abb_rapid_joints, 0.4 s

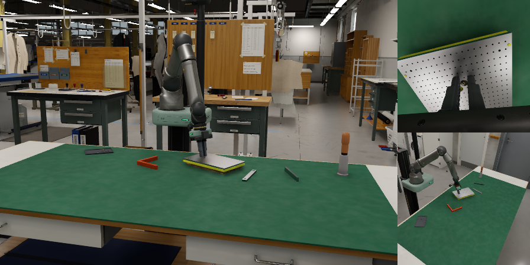R joints -28 48 7 112 -10 8 -12, 453 297 47, 13 17 -98, -80 60 0, 11. Torso joints 575. Base. Camera 2292 728 532, -95 -24 -20, -24 97 1
MoveAbsJ [-27.8,48.3,7.5,112.3,-9.7,8.5,-11.7], vmax, fine, tool0;
g_MoveTo 11.0;
Set_torso [575.1];
Set_base [0.0,0.0,0.0];

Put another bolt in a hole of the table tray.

MoveAbsJ [-27.2,45.6,8.2,113.1,-9.6,10.5,-11.8], vmax, fine, tool0;
